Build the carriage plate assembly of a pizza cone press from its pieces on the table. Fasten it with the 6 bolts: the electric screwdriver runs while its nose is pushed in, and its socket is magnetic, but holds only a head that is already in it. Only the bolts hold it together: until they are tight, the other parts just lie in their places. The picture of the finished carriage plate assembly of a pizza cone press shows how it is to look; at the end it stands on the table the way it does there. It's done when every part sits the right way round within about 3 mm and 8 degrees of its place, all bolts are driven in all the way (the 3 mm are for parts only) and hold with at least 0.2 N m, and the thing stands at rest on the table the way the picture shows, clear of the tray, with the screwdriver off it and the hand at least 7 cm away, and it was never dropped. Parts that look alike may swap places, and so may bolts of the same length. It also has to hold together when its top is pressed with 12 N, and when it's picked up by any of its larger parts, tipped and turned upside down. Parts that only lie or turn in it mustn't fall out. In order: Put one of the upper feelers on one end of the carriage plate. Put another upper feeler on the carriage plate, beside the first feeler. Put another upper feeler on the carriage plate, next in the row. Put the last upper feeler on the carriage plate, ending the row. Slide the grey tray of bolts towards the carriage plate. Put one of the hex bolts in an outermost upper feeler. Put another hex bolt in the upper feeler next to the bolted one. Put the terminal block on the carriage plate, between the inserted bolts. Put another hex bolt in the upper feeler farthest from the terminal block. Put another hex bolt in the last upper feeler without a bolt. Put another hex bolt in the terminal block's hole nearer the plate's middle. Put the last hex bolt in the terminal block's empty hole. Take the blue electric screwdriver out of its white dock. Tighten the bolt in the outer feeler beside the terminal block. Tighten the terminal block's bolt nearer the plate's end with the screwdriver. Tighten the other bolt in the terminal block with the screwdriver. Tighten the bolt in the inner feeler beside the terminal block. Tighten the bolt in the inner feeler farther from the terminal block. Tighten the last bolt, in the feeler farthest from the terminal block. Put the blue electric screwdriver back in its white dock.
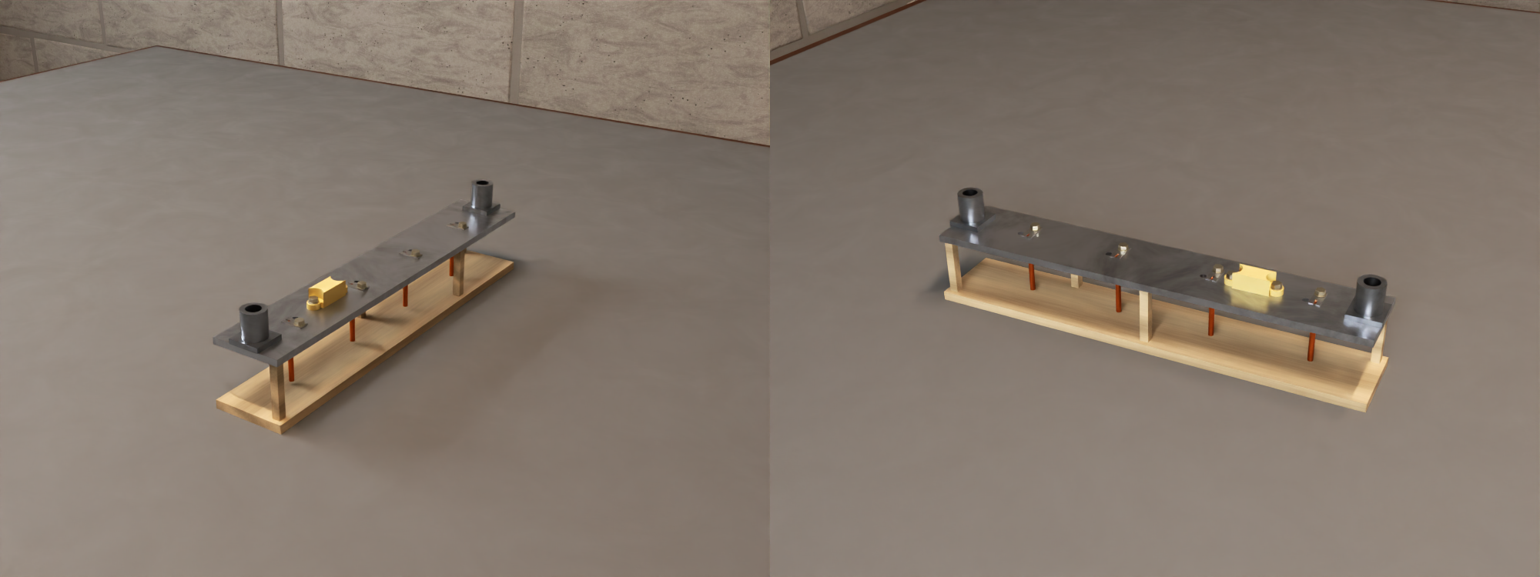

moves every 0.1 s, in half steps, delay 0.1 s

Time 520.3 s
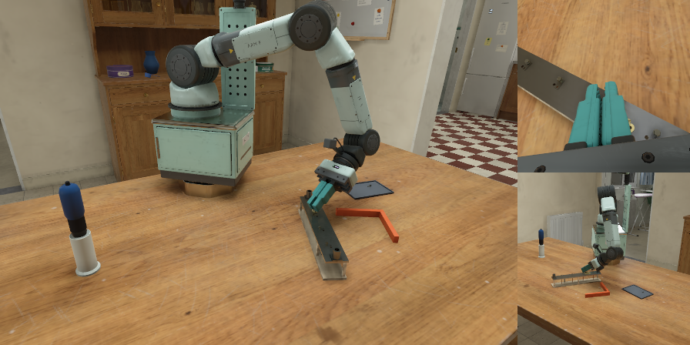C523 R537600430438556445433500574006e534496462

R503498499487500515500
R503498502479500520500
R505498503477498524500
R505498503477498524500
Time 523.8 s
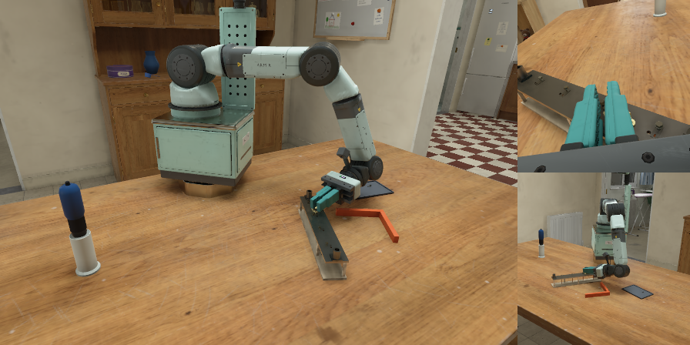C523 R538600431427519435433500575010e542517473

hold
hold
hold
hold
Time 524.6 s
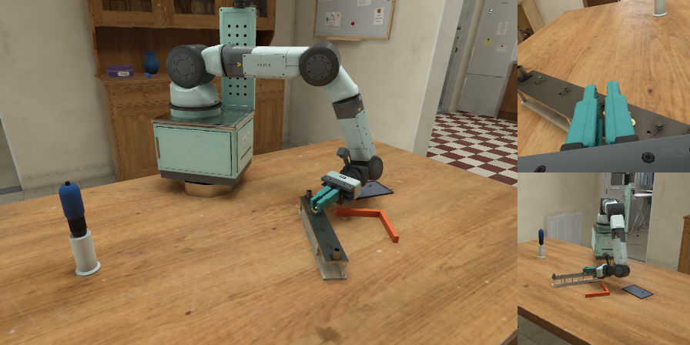C523 R538600431427519435433500575010e542517473

hold
hold
hold
hold
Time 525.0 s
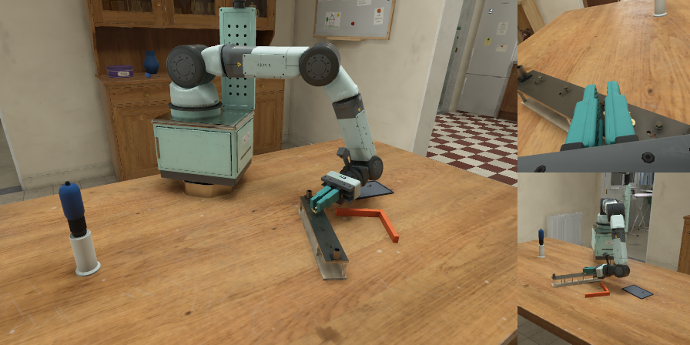C523 R538600431427519435433500575010e542517473

hold
hold
hold
hold
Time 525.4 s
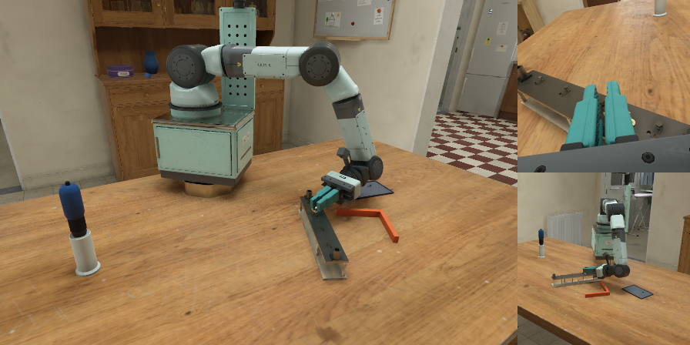C523 R538600431427519435433500575010e542517473

hold
hold
hold
hold
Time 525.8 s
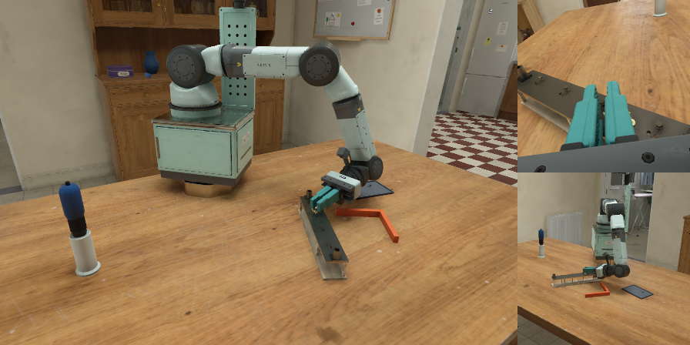C523 R538600431427519435433500575010e542517473

hold
hold
hold
hold
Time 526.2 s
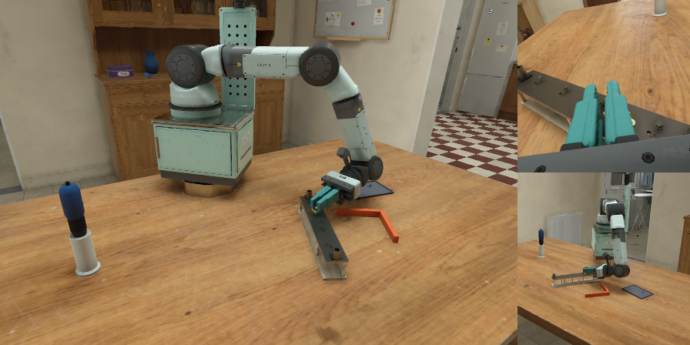C523 R538600431427519435433500575010e542517473

hold
hold
hold
hold
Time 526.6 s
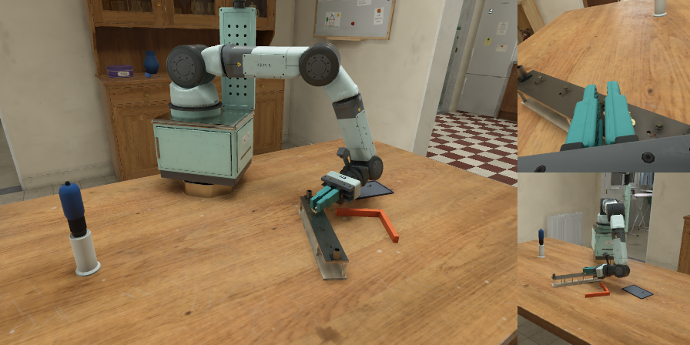C523 R538600431427519435433500575010e542517473

hold
hold
hold
hold
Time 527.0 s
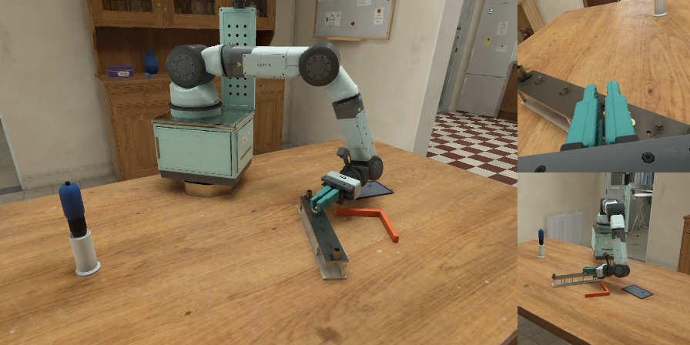C523 R538600431427519435433500575010e542517473

hold
hold
hold
R500500500
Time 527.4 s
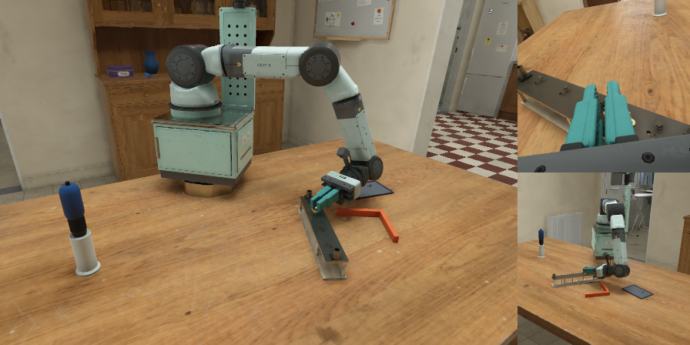C523 R538600431427519435433500575010e542517473

R500494500
R502484501
R506478506496502491500
R512478511492506482517
